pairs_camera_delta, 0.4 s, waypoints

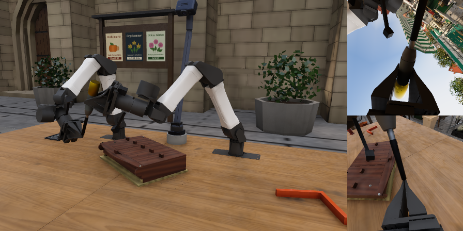R -350 74 943, 60 63 -49, -69 10 -71, 2. L -294 -50 871, -93 -35 -12, -5 45 -89, 29. Camera 368, 1 -98 -19

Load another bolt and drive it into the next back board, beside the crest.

R: position x=+0 y=-3 z=-2 rotation rx=-1.0 ry=+0.0 rz=-0.3 grip=+15 | L: position x=-1 y=+3 z=+0 rotation rx=+0.3 ry=+0.1 rz=-0.6 grip=-5
